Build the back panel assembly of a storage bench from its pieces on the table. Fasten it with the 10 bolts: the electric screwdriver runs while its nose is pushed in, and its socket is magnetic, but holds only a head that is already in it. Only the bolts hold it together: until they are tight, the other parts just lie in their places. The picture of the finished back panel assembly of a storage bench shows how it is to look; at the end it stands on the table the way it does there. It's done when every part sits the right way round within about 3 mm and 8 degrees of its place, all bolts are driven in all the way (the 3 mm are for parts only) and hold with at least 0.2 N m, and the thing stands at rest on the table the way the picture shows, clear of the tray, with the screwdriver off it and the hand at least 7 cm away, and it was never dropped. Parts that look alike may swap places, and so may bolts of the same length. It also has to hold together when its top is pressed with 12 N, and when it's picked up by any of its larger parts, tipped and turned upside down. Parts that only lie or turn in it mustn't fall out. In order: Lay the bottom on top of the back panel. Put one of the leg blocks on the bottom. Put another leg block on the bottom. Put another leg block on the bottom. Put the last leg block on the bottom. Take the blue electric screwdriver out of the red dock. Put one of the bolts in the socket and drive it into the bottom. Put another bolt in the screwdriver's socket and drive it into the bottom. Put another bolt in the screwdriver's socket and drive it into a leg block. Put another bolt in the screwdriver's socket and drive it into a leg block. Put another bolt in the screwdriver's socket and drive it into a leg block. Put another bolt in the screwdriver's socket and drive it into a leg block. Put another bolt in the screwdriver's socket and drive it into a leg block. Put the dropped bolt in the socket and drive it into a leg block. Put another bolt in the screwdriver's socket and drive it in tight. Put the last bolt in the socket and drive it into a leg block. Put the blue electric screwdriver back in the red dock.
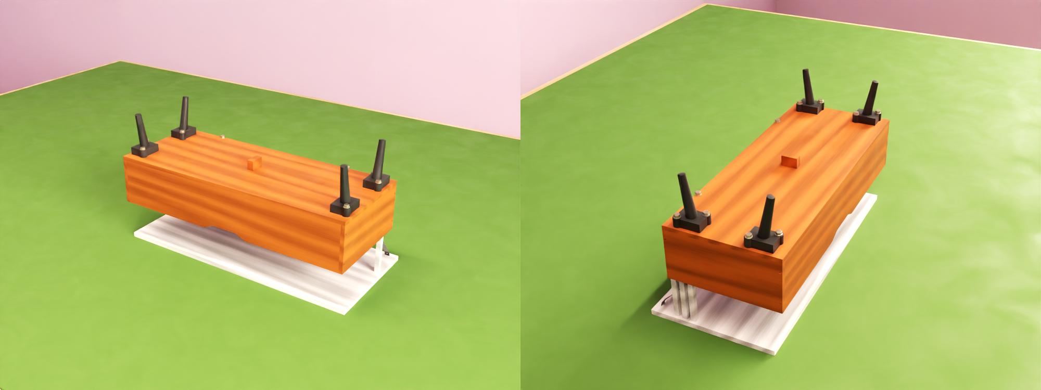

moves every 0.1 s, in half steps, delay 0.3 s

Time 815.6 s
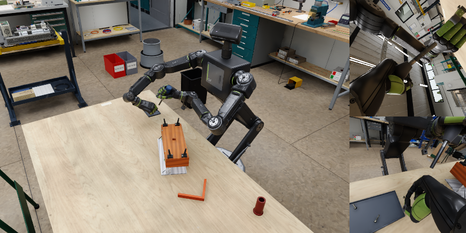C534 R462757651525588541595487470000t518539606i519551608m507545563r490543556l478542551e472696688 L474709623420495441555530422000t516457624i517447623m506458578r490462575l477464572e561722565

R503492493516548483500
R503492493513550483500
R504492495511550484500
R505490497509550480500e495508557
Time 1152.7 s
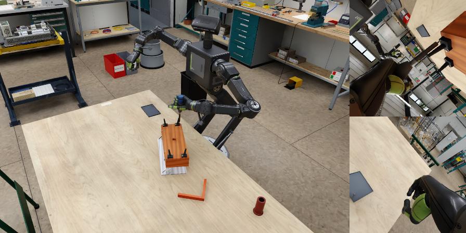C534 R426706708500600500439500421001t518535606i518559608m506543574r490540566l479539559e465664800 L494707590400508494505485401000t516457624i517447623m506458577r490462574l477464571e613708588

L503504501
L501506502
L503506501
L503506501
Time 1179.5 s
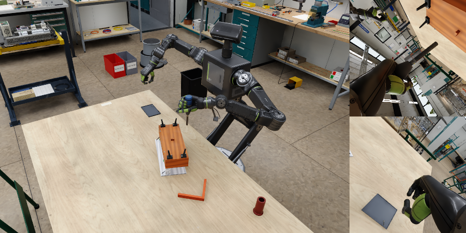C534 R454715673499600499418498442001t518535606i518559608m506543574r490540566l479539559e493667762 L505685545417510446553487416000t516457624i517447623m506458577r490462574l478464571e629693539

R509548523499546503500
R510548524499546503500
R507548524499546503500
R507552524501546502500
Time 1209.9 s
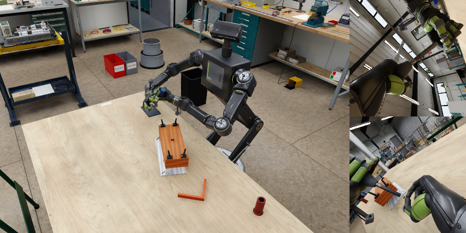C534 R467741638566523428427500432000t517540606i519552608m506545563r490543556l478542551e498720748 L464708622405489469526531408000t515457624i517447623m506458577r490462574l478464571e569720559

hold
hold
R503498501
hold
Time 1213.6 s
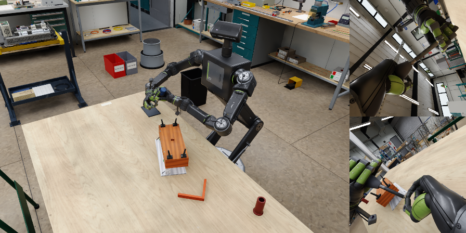C534 R468739637566523428426500432000t517540606i519551608m506545563r490543556l478541551e498719749 L464708622405489469526531408000t515457624i517447623m506458577r490462574l478464571e569720559

R505490497507502503500
R507488496509502504500
R505488497511502503500
R505488497511502503500
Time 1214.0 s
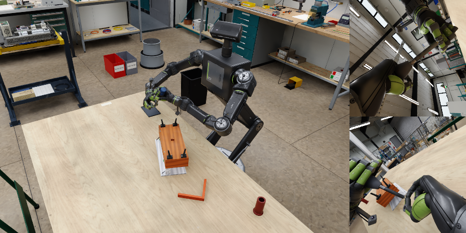C534 R468738637565524428426501433000t517540606i519552608m506545563r489543556l478541551e497717750 L464708622405490470526531408000t515457624i517447623m506458577r490462574l478464571e569720559

R505486497508502502500
R506486494
R506486494i503486490
R507488496
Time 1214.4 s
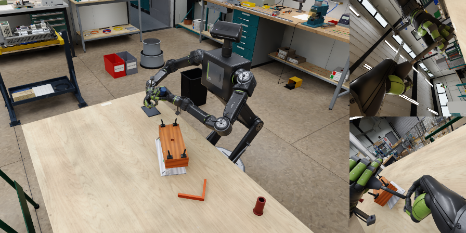C534 R468738637564530429425505434000t516540606i519552608m506545563r489543556l478541551e495713751 L464708622405490470526531409000t515457624i517447623m506458577r490462574l477464571e569720559

R507488496
Ri503487491
Rt503514491
Rt503512493
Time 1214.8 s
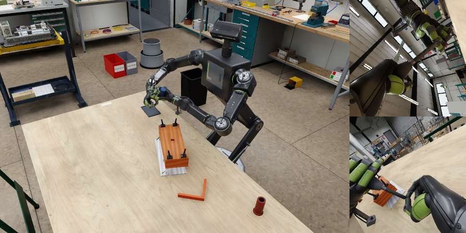C534 R469737637563532429424506435000t516540606i519551608m506545563r489543556l478541551e494711752 L464708622405490470526531409000t515457624i517447623m506458577r490462574l477464571e569719559

Rt502510495i502491494m500500501l501500501
Rt502507496i502493495m500500502r500499501
Rt501505498i501495497m500500503r500499502l501499502
Rt501504498i501496498m500500504r500499503l501499503
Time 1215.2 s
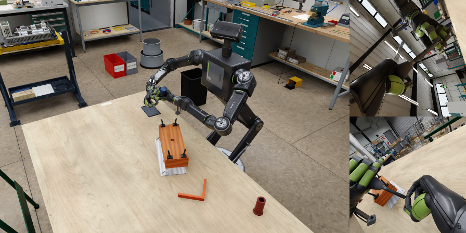C534 R469736637563532430424506435000t517541606i519550607m506544563r489543556l478541551e494711752 L464707622405490470526530408000t515457624i517447623m506458577r490462574l477464571e569719558

Rm500499504r500499504l501499503 Lt503485495
Rm500499504l501499503
Rt501503498i500498498 Lt503487495
R504492495t501504498m500500502r500499501
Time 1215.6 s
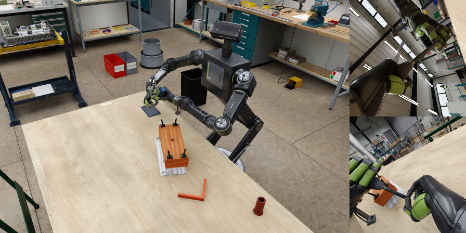C534 R469736637563532430424506435000t517541606i519550608m506544565r490542558l478541553e494711752 L464708622405490470526530408000t515457624i517447623m506458577r490462574l477464571e569719558

Ri500497498l500500501
Rt502506497i501495497m500501500l500501500 Lt503484494
Rm500501499r500501499
Rt502507496i501494496m500500498l500501499 Lt502486495
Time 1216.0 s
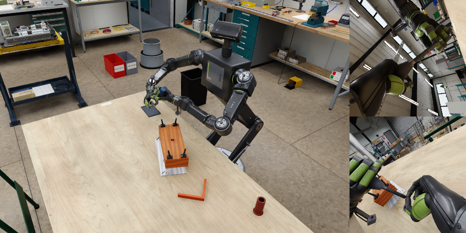C534 R469736637563532430424506435000t517541606i519550607m507543569r490541561l479539556e494711752 L464708622405490470526530408000t516458624i517448623m506458577r490462574l477464571e569719558

Rt502508496i502493496m500500498r500501498l500500499
Rl500500499
Rt502509495i502492495m500500499l500500499
R505496497501500502500m500500499r500500499l500500499 Lt502485494
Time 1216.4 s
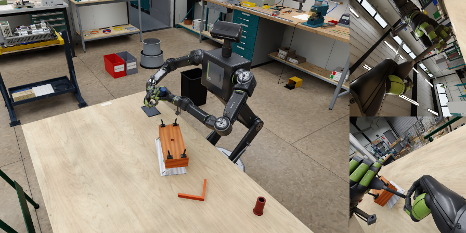C534 R469736637563532430424506435000t517541606i519550607m507544569r490541561l479540555e494711752 L464708622405490470526530408000t516458624i517448623m506458577r490462574l477464571e569719558

Rm500500499r500500499 Lt502486495
Rt502510494l501500499
Ri502491494m500500499r500501499
Rr500501499l500501499
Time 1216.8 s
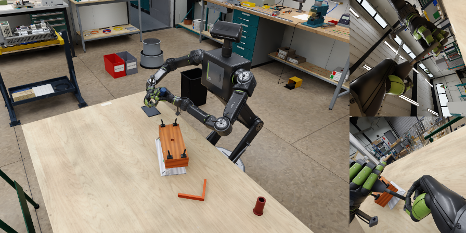C534 R469735636563532429424505435000t517541606i519550608m507544567r490542560l478540554e494711752 L464709622405490470526530408000t516458624i517448623m506458577r490462574l477464571e569720559

Rt502511493i502490493m500501498r500501499
Rr500500499
Rt502512493i502489493r500500499l500500499
Rm500500499r500500499
hold
Rt502510494i501491494
hold
Rt502509494i501492494m500500501
Rl501500501
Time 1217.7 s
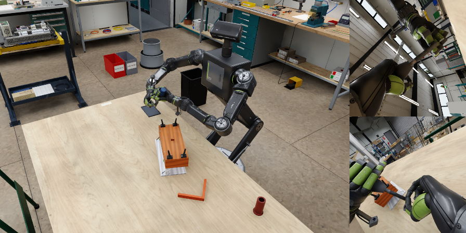C534 R469735636563532429424505435000t517542606i520550608m507545564r490542557l478541552e494711752 L464709622405490470526530408000t516458624i517448623m506458577r490462574l477464571e569720559

Rt502510494i501491494r500500501
Rt502511493i501490493
Rr500500499
Rt503510494i502491494r500500499
Rt502510494
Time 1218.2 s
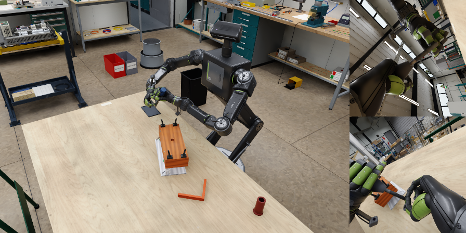C534 R469735636563532429424505435000t517542606i520550607m507545565r490542557l479541552e494711752 L464709622405489470526530408000t516458624i517448623m506458577r490462574l477464571e569720559

hold
hold
Rt503509494i502492494
Rr500500501
hold
Rt503511493i502490493
Rr500500499
Rl500500499
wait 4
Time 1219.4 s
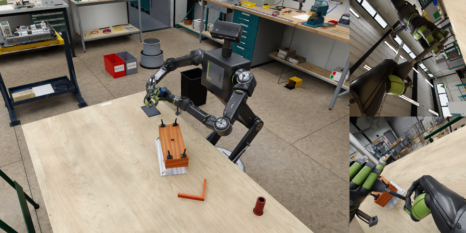C534 R469735636563532429424505435000t517542606i520550608m507545565r490542557l478541552e494711752 L464709622405489470526530408000t516458624i517448623m506458577r490462574l477464571e569720559

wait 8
R503502501
R501506502
R499510503t502510494
R499510503
R501506502t502508495i501493495m500500501r500500501l500500501
R501502502t501502497i500500497m500499504r500499502l501499504
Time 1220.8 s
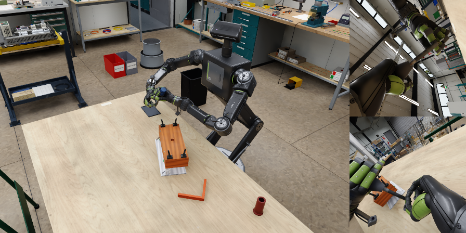C534 R469737637563532430424506435000t517542606i520550608m507545565r490542557l478541552e494711752 L464708622405489470526530408000t516458624i517448623m506458577r490462574l477464571e569720559

R497498507t501495500i499507500m499500506r500498506l501497504 L510484497
R491492512t501493501i499509501m499500506r500499504l500498505 L518468491t502485494
R485484521502500503500i499507502m500500502r500500503l500499504 L533456478
R481478526506498506500t500496501m500500502r500500502 L551450460e535458450
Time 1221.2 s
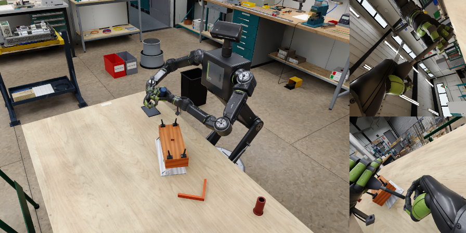C534 R468738638563532430424506435000t517542605i520552606m507544568r490541560l479540555e495712752 L464707622405489470526530408000t516458624i517448623m506458577r490462574l477464571e569719559

R482472528513496511500i499501500m500500502r500499503 L556450438500502500500t502485494
R484466528518496517500r500500502 L549458419500504500500
R486464527521494520500m500500502r500500502l500500501 L540466403502504499500e586470453
R490466525522494521500 L532474399502504499500e587480466
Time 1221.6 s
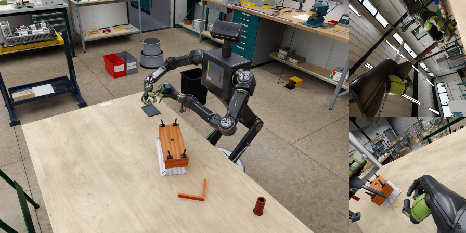C534 R463734643563538432425506434001t518535607i519559608m506544572r490540564l479539559e494707754 L474697614405489470525530408000t516457624i517448623m506458577r490462574l477464571e577712549

R492470521520494521500m500499501 L524478408500504500500
R494476518517496516500 L519484428500504500500e559512497
R495480515513496513500 L517488440e546524507
R494480513513496513500 L514488442500502500500
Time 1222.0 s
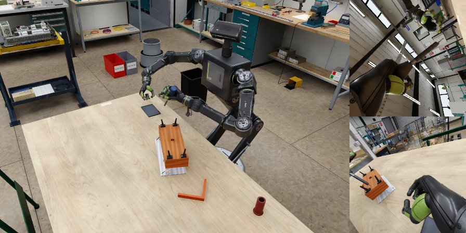C534 R460729649558556441427505432002t518535607i518559608m506544574r490540566l479539560e492698757 L480692595404489473523531408000t516457624i517448623m506458577r490462574l477464571e592708542

R495480515513496513500 L512488439499500498500
R497480514513496513500 L513488433498498497500e517558536
R497480514514496515500 L512486432e510544529
R495478515516496518500 L512488420499498494500
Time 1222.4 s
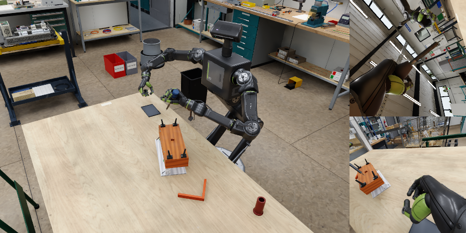C534 R458725652553568449428504430002t518535607i518559608m506543574r490540566l479539560e491693758 L483690582404489476520531407000t516457624i517448623m506458577r490462574l477464571e603715544

R494472518518494522500 L511482407495496491500
R495470519521492523500 L509484399493492488500
R495470519522494524500 L506488398492490486500
R495470519521494527500 L504490402491488485500
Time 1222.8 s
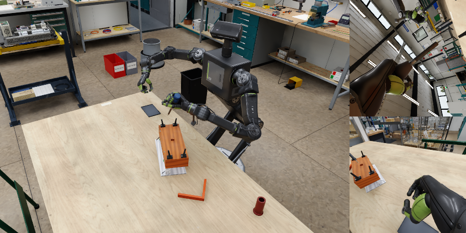C534 R456720657544581461431503428002t518535607i518559608m506543574r490540566l479539560e490689758 L486687563404493474523527406000t516457624i517448623m506458577r490462574l477464571e607722549

R495468519521494527500 L500494404490488483500
R498468520520494525500 L498498405489486481500
R500470519520492525500 L496502409486484481500
R499472517520492525500 L493506411484484482500
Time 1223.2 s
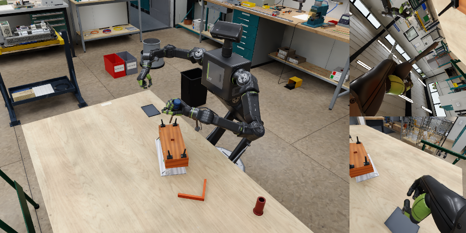C534 R454715661530592475433502426002t518535607i518559608m506543574r490540566l479539560e490687758 L486686543405500468531518407000t516457624i517448623m506458577r490462574l477464571e608716545

R498474515516494523500 L491512412486484481500
R498478513514496519500 L485518418486484481500
R500482512512496516500 L482520424485484483500
R501486509508496514500 L481526441488486488500
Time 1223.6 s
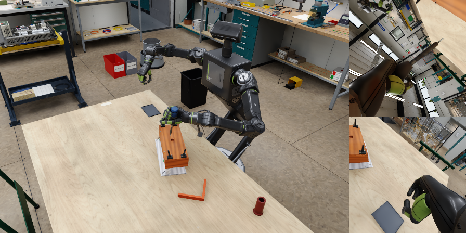C534 R452709666511599492437501422002t518535607i518559608m506543574r490540566l479539560e488684757 L484689519411509456545501410000t516457624i517448623m506458577r490462574l477464571e605705539

R500490507505498509500 L479532461493492492500
L487534482497496495500
R501496502501500502500 L497536499
L503534505
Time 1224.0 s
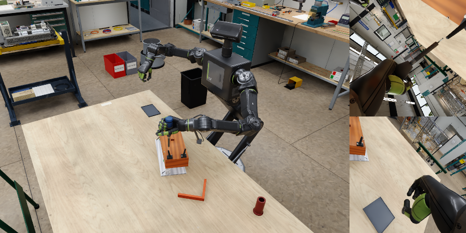C534 R452706668501600499439500421002t518535607i518559608m506543574r490540566l479539560e487684756 L480695505416512447552489415000t516457624i517448623m506458577r490462574l477464571e597703539

R504498502 L504526507
L502514503
L502504503
L502498503
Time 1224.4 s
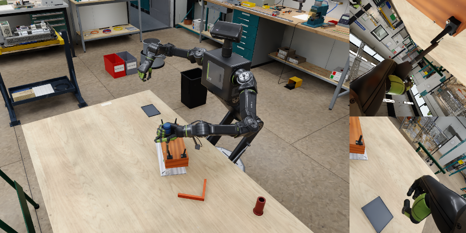C534 R451706668500600500439500421002t518535607i518559608m506543574r490540566l479539560e487684756 L479703505417513446553488416000t516457624i517448623m506458577r490462574l477464571e597705540

hold
hold
hold
hold
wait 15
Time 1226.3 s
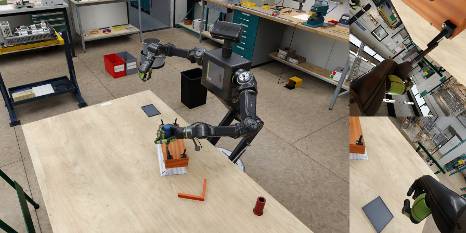C534 R452706668500600500439500421002t518535607i518559608m506543574r490540566l479539560e487683756 L479704505417513446553488416000t516457624i517448623m506458577r490462574l477464571e598707541

hold
hold
hold
hold
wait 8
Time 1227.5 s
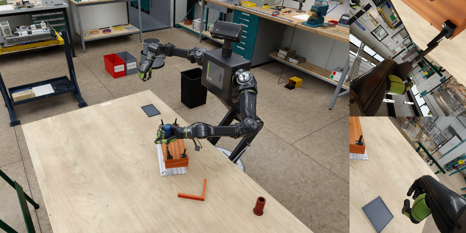C534 R452706668500600500439500421002t518535607i518559608m506543574r490540566l479539560e487683756 L479704505417513446553488416000t516457624i517448623m506458577r490462574l477464571e598707541

hold
L503498501
L503500498
hold
L503498501
L503498501
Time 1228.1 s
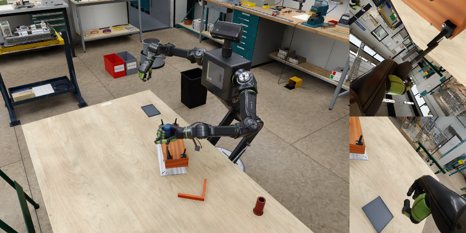C534 R452706668500600500439500421002t518535607i518559608m506543574r490540566l479539560e487683756 L479704505417513446553488416000t516457624i517448623m506458577r490462574l477464571e598707541

L503498501
L503500501
L501502502
hold
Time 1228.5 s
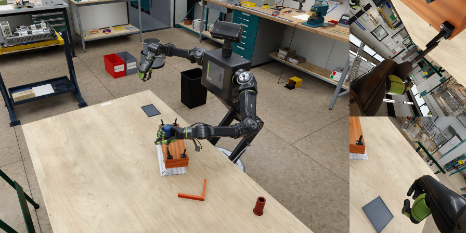C534 R452706668500600500439500421002t518535607i518559608m506543574r490540566l479539560e487684756 L479705504417513446553488416000t516457624i517448623m506458577r490462574l477464571e598707541

L501500502
hold
hold
hold
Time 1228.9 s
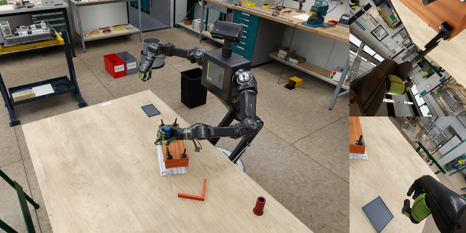C534 R452706668500600500439500421002t518535607i518559608m506543574r490540566l479539560e487684756 L479706504417513446553488416000t516457624i517448623m506458577r490462574l477464571e597707541

hold
hold
hold
hold
hold
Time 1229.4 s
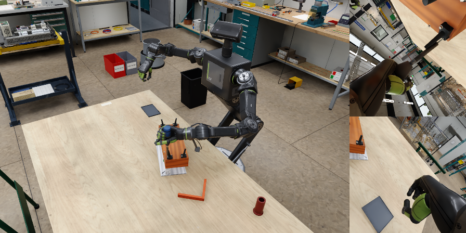C534 R452706668500600500439500421002t518535607i518559608m506543574r490540566l479539560e487684756 L479706505417513446553488416000t516457624i517448623m506458577r490462574l477464571e597707541

hold
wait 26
L504494500
L504492500
L504490500
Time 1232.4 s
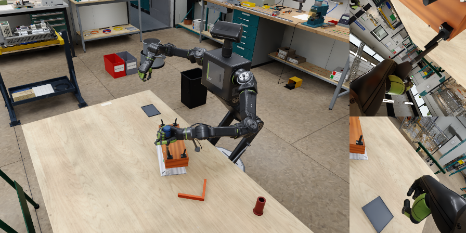C534 R452706668500600500439500421002t518535607i518559608m506543574r490540566l479539560e487684756 L479706505417513446553488416000t516457624i517448623m506458577r490462574l477464571e597707541

hold
hold
L503496501
L502498499
